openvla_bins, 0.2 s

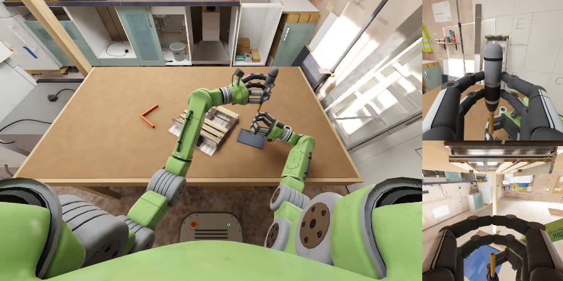R 202 -102 710, -86 -47 19, -50 74 -45, 0, tips 18 -6 130, 18 5 129, -18 7 130, -18 -7 130. L 206 -201 540, 95 -26 16, 31 81 -50, 22, tips 18 20 145, 18 -19 145, -18 -19 146, -18 20 146. Base. Head 0 58. Camera 1460, 0 -53 -85

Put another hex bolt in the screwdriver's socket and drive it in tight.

128 125 122 128 128 128 0 128 128 128 128 128 128 128 128 128 128 128 128 128 128 128 128 128 128 15 128 128 128 128 128 128 128 128 128 128 128 128 128 128 128 128 128
